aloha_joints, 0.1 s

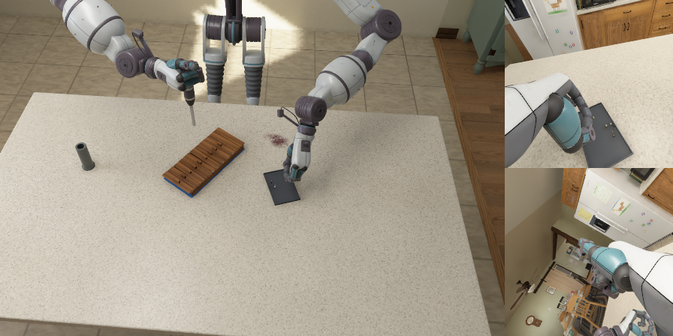R joints 111 47 -123 106 -115 -31 -62, 656 17 512, -29 95 8, 96 29 -3, 0, tips 85 117 98, 32 44 80, 7 43 72. L joints 39 53 -53 101 30 -48 71, 678 260 67, 7 -33 -94, -97 -25 1, 0, tips 24 -48 133, 28 -65 136, 9 -54 87. Torso joints 560. Base. Camera 1721 210 1376, -63 -4 -77, -8 100 1
[0.683, 0.918, -0.924, 1.755, 0.528, -0.830, 1.243, 0.00, 0.024, -0.048, 0.133, 0.028, -0.065, 0.136, 0.009, -0.054, 0.087, 1.929, 0.816, -2.141, 1.849, -2.013, -0.535, -1.082, 0.00, 0.085, 0.117, 0.098, 0.032, 0.044, 0.080, 0.007, 0.043, 0.072, 0.560, 0.000, 0.000, 0.000]

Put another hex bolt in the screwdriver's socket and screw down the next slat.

[0.654, 0.923, -0.893, 1.755, 0.624, -0.705, 1.250, 0.00, 0.024, -0.051, 0.132, 0.028, -0.062, 0.134, 0.009, -0.055, 0.086, 1.933, 0.816, -2.144, 1.850, -2.016, -0.530, -1.082, 0.00, 0.083, 0.118, 0.098, 0.032, 0.046, 0.076, 0.007, 0.047, 0.069, 0.560, 0.000, 0.000, 0.000]
